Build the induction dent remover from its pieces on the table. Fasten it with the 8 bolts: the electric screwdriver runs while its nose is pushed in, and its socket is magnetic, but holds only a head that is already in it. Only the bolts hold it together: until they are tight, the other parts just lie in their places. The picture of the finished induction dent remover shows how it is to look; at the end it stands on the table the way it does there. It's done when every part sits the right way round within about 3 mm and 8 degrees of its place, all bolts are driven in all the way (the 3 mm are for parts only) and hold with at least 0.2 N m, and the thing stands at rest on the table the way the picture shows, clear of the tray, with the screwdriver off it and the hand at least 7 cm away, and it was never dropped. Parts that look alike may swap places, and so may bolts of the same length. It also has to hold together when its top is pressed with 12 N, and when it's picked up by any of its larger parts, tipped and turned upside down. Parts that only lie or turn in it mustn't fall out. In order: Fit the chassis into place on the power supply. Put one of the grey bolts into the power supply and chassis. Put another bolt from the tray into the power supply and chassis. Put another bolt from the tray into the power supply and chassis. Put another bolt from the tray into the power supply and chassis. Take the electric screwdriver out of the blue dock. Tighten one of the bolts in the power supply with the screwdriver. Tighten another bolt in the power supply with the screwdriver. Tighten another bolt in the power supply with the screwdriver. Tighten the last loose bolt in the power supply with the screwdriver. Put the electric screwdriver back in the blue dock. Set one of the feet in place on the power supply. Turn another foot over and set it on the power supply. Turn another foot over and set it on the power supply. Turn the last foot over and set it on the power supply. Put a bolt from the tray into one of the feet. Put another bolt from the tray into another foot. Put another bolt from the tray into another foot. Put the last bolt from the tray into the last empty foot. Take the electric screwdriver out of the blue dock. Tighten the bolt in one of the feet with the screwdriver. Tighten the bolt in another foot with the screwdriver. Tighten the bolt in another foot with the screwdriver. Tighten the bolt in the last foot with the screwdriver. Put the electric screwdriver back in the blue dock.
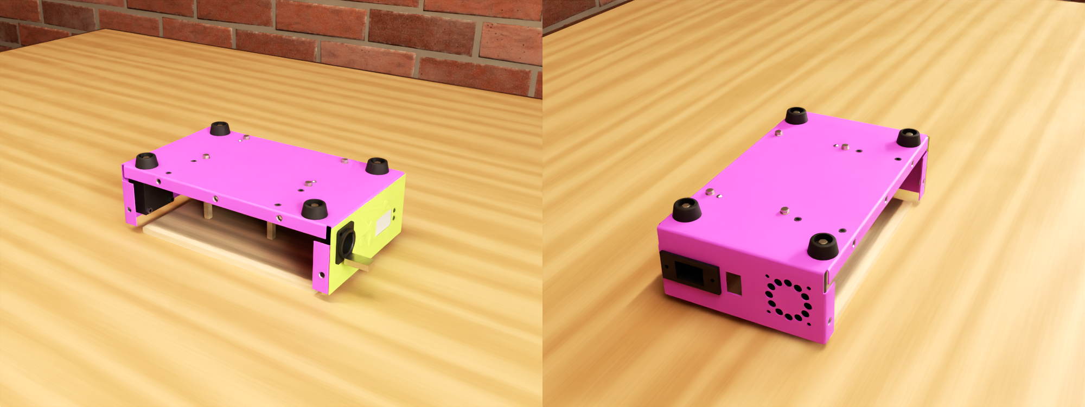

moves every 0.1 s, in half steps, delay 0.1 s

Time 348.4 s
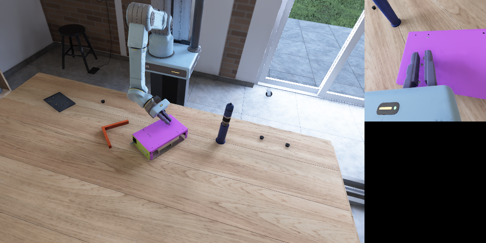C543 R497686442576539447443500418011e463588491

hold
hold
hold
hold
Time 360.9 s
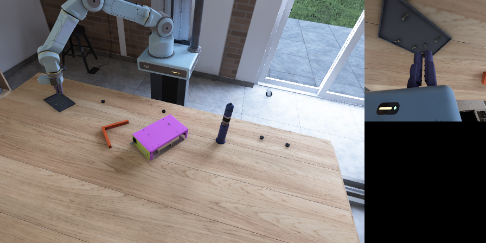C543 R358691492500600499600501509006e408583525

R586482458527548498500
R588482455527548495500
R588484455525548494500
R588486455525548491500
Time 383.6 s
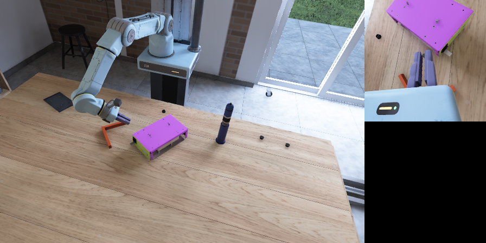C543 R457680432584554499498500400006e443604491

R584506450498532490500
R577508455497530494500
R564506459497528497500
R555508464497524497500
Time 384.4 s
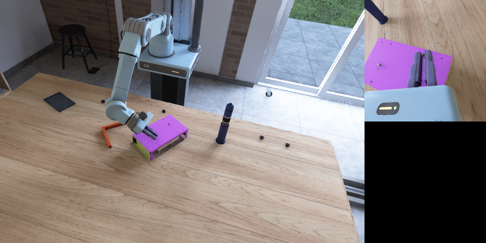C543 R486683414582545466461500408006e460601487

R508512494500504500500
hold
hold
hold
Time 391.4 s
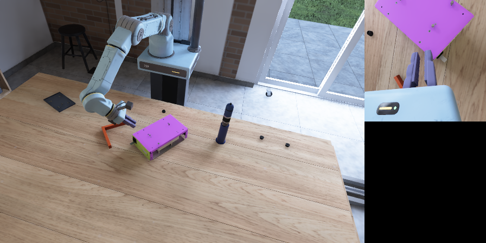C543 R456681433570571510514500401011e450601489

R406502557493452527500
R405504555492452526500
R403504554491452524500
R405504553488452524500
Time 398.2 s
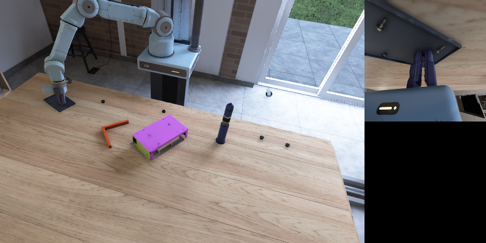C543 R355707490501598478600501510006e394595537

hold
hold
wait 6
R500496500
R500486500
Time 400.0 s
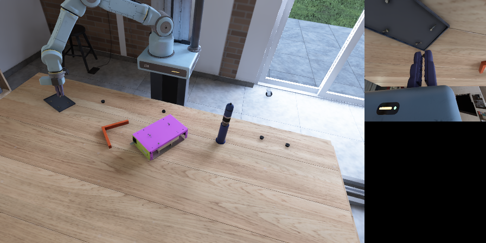C543 R357691489502598479599501517006e399583539

R544432487503466500500
R553430482503458500500
R565432476504450501500
R570434476504446501500
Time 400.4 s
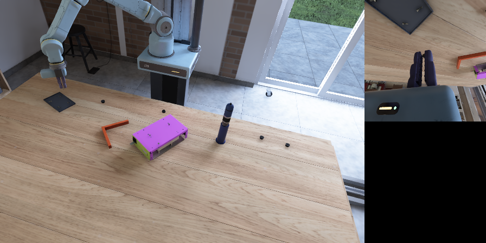C543 R367676486507598482591501541006e405572540

R575442475506446503500e547458492
R576450476504444504500
R579456473506444506500
R577460475506446508500
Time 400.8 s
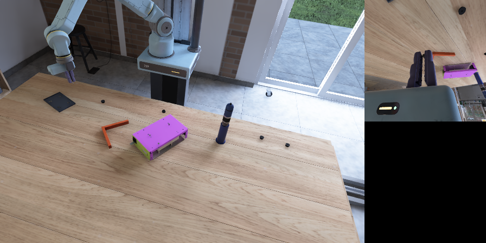C543 R385662480510599490563501578006e417561539

R580466472506446508500
R583468472506446511500
R584472470504448513500
R587476470505448515500
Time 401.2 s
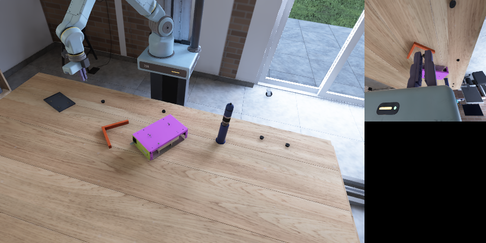C543 R400655475506600497531501595006e425556536

R590478467502448518500
R589482466500450520500
R593486464499452521500
R593490464495454523500
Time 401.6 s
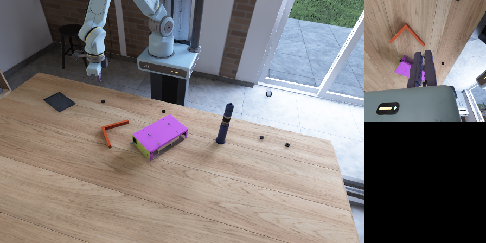C543 R420650468493600499492501600006e438550532

R593492464492456523500
R593494464491460524500
R594498460489462526500
R594502460486464526500
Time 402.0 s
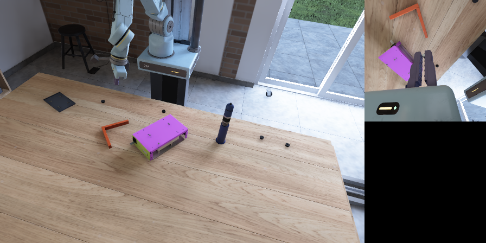C543 R440648460478597489460501592006e453546528

R591506460483468526500
R590508459481470526500
R591512460479472527500
R593516462478476526500
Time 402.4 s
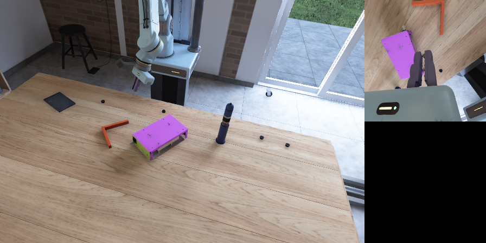C543 R460649451464589471438501578006e471546523

R593522462475478526500
R588528463472480526500
R587534465471484525500
R584538465471486525500
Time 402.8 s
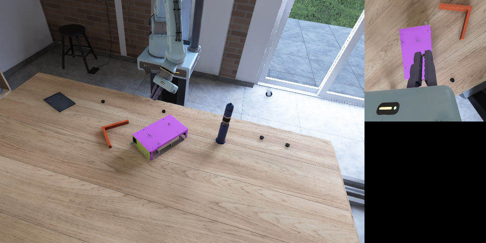C543 R483655442454571446424501565006e497555516

R579546465472490523500
R574554469473492522500
R560560475476494519500e572582463
R544560481480496514500
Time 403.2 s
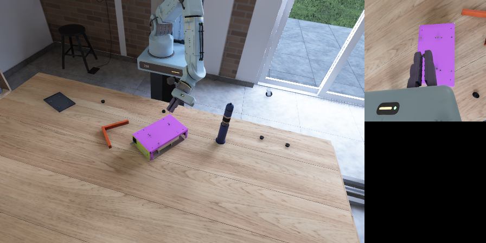C543 R498664435450553432420500559006e512566510

R529560487486498509500
R522556491490498507500
R514548494493500504500
R508542497496500501500
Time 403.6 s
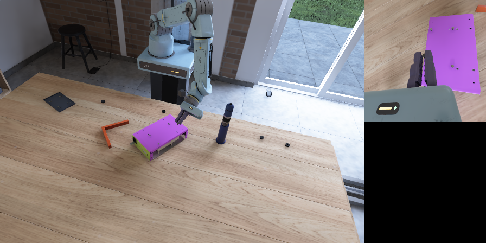C543 R507678432447540425418500558006e524585503

R503532500499500501500
R500524500
R500512500
R500504500
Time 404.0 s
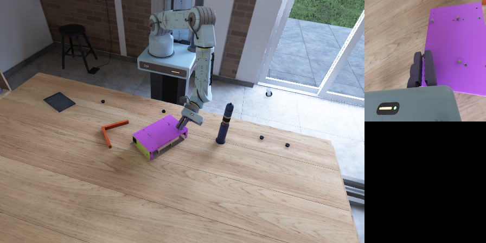C543 R507685432447538425418500558006e526590502

hold
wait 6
R499502501
R497506503
R497510503
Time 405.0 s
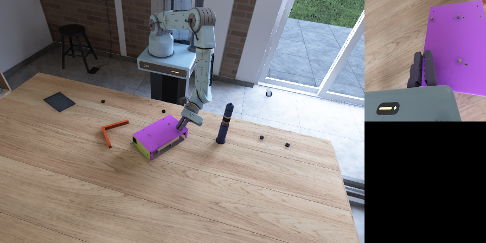C543 R507685432447539425418500558006e526590502

R499508501
R500506500
R500506500
R500506500
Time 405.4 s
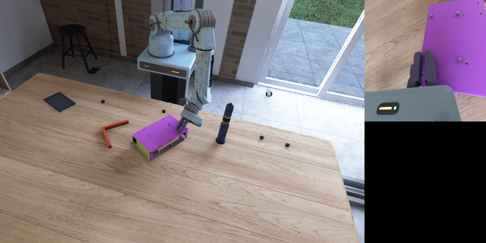C543 R507687432447539425418500558006e526592501

R500506500
R500506500
R500500500
hold
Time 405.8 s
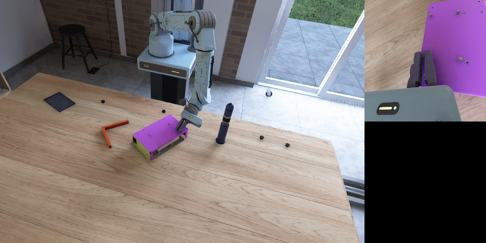C543 R507687432447538424418501558006e527592501

hold
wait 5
R499502501
hold
R499502501
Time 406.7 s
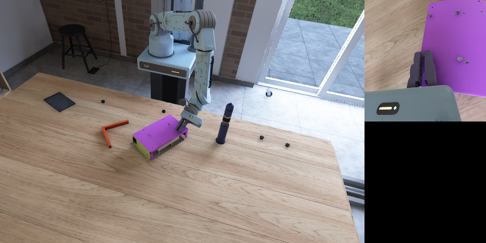C543 R507688432447539424418501558006e526592501

hold
R500500500
R501500499
hold
R501500499
R501500499
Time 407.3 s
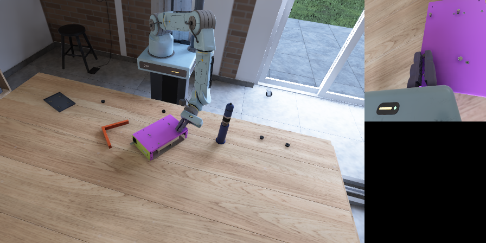C543 R507688432447539425418500558006e526592501

R503500500
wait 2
R501500501
hold
R500500503
hold
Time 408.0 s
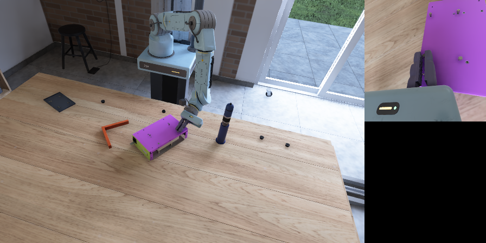C543 R507688432447538425418500558006e527592501

R499500501
hold
R500500500
hold
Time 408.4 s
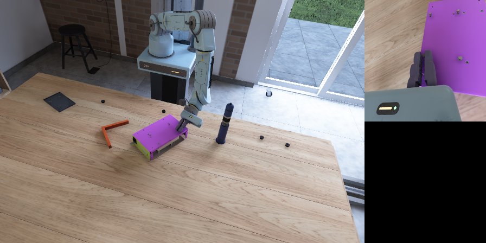C543 R507688432447539424418500558006e527592501

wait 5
R500502500
R500504500
R500506500
R500504500
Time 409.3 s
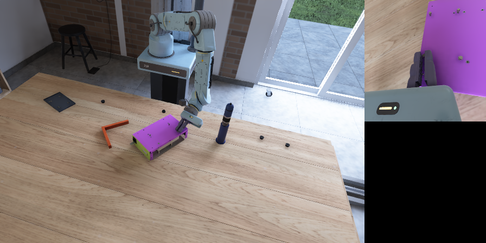C543 R507688432447539425418500558006e527593501

R500504500
R500504500
hold
hold
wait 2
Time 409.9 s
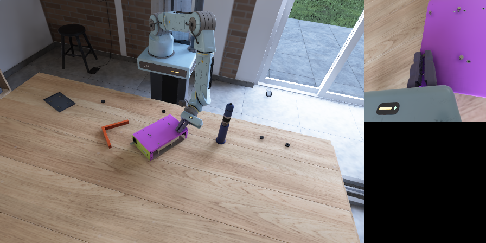C543 R507689432447538424418500558006e527594501

R500502500500500500514
R500502500500500500505
hold
hold
hold
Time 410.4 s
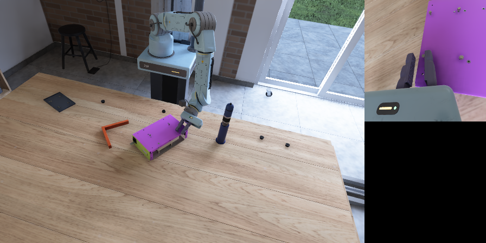C543 R507689432447538424418501558021e527594501

hold
hold
R499498501
R499494501
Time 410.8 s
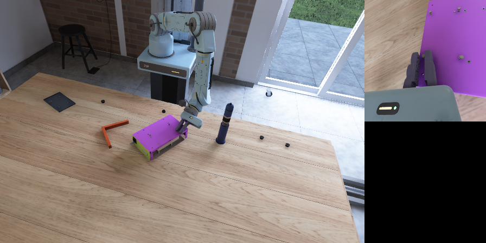C543 R507689432447538424418501558011e527594501

R499486501
R499482501
R501488501
hold
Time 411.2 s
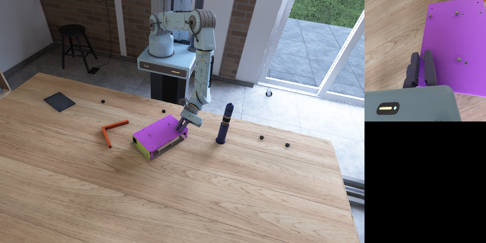C543 R507686433447538424418501558011e526591501

R500500500
hold
hold
hold
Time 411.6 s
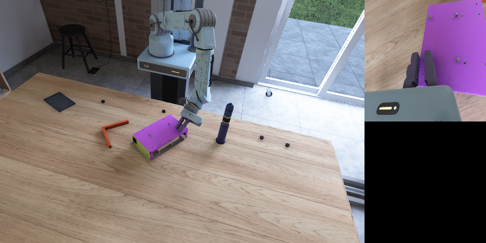C543 R507686433447538424418500558011e526591502

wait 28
R500494500
R501482499
R503468500
R504456501503504497500
R509448503506508497500
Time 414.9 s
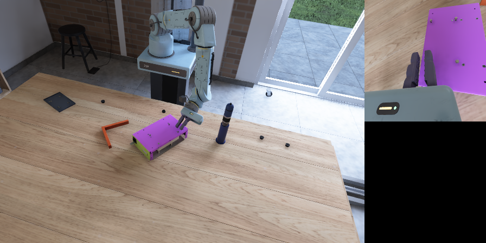C543 R507681433447539425418501558011e525585504

R514436503508512494500
R521426504511518491500
R530420507515528484500
R540422511519536480533
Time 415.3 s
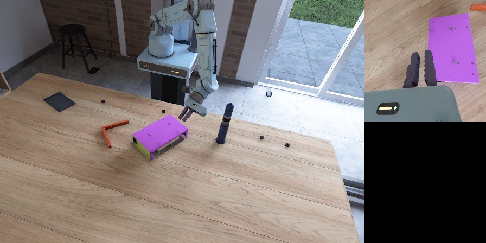C543 R510669433442545432424500565011e523576508

R547430512521540476500e475470509
R553440512521542473500
R553450512519544471500
R555458515515544470500
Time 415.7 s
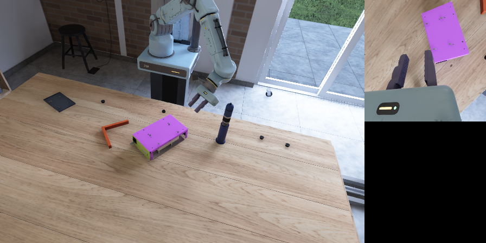C543 R521652436436566461449501586045e518569510

R555466515514542469500
R555472512511542469500
R555474509508542469500
R558476509505542466500
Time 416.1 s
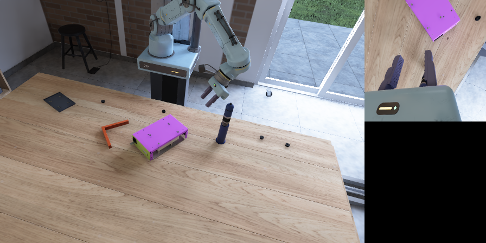C543 R533644439446583487479501598044e518572508

R557480508502544466500
R557482508499544466500
R557488508498540468500
R555490506497538469500
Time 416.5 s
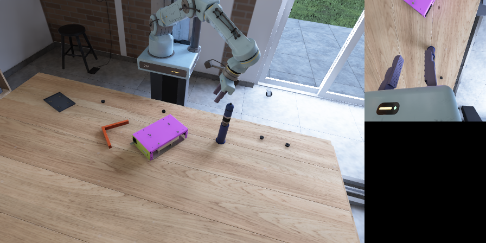C543 R545640441464593501508501600044e518575506

R550494503494536472500
R544498504493532476500
R538500504493528479500
R534506502493524482500
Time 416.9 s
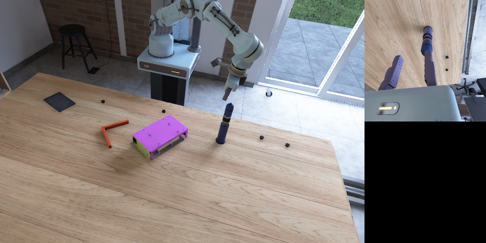C543 R556639442486599504534501594044e516574505

R528510502493520485500
R521512501494516489500
R513514501496510493500
R507514501499506496500
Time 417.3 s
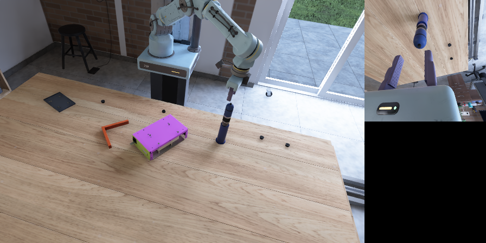C543 R562641442498600500549501587044e515573506

R503508500
hold
hold
hold
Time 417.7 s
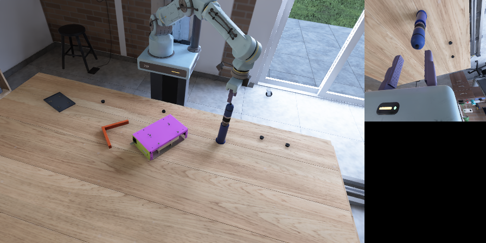C543 R563643442500600500551501586044e515573506

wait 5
R500510500
R501524499
R501540499
R500552500
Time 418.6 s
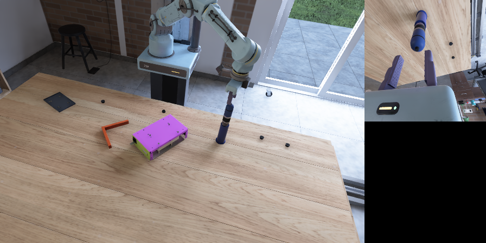C543 R563646442500600500551501586044e515574505

R500554500
R499550499
R500544500
R500536500
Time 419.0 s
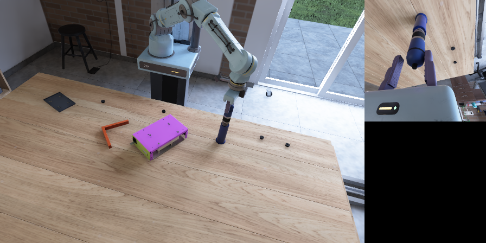C543 R563658442500600500551500586044e516579502

R500528500
R500520500
R500512500
hold
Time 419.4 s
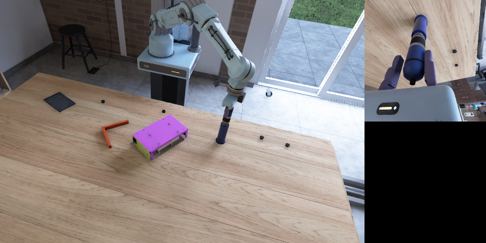C543 R563663442500600500551500586044e516581501

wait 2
R500500500500500500460
R500500500500500500460
R500500500500500500460
R500500500500500500466
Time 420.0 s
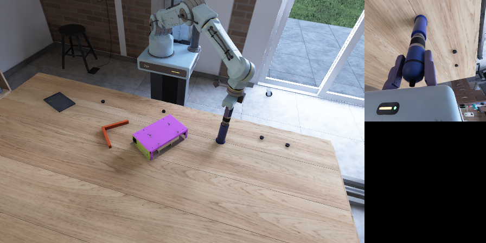C543 R563663442500600500551501586034e516581501

hold
hold
hold
hold
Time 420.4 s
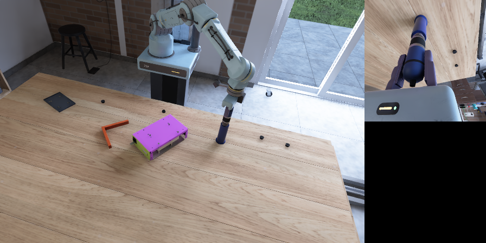C543 R563663442500600500551501586034e516581501

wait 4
R500498500
R500492500
R500484500
R500474500
R500468500
R500462500
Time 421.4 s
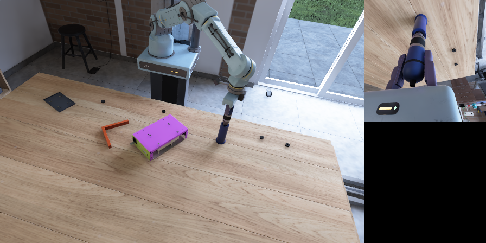C543 R563660442500600500551500586034e516580502

R500458500
R500452500
R500446500
R500442500
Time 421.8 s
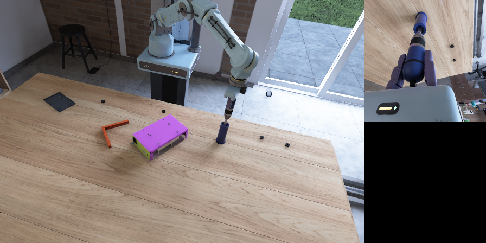C543 R563649442500600500551500586034e515575505

R500436500
R500436500
R499440499
R499450499
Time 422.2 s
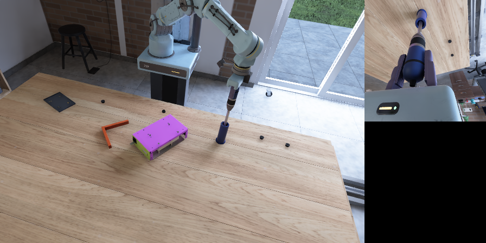C543 R563637442500600500551500586034e515572507

R500466500
R501482501
hold
hold
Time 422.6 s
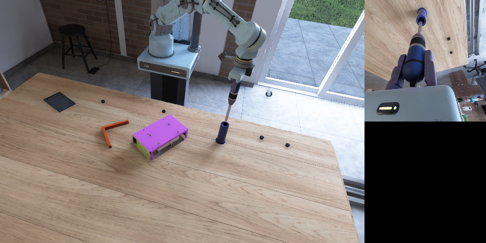C543 R563631442500600500551500586034e515570508

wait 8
R499498499
R493494499497502500500
R486492497499506501500
R477492498500510500500
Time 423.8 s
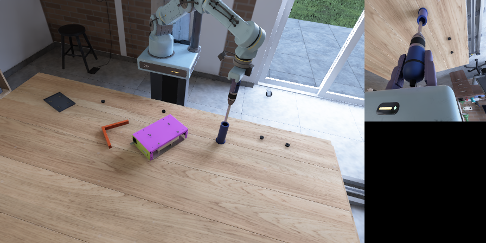C543 R561630442499600499553501585034e515569508

R470496493500514500500e476490496
R463496492500516500500
R457496492500518500500
R450498491500522500500
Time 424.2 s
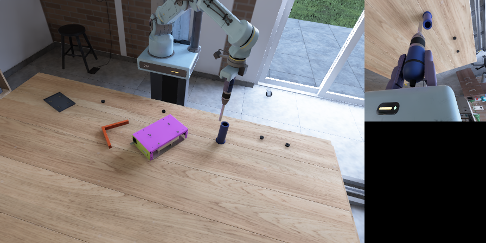C543 R554630440499600499562501578034e509567508

R443498490500526500500
R436502488499528501500
R429504487499532501500
R423504484500534500500
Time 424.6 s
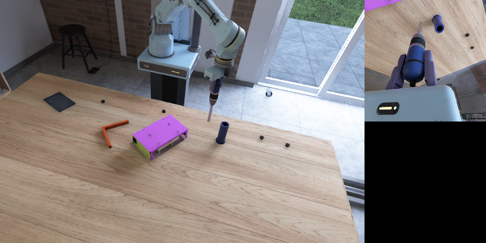C543 R540631438499600499578501563034e502563508

R419506483500534500500
R425506486500532500500
R429508487500532500500
R436512488500528500500
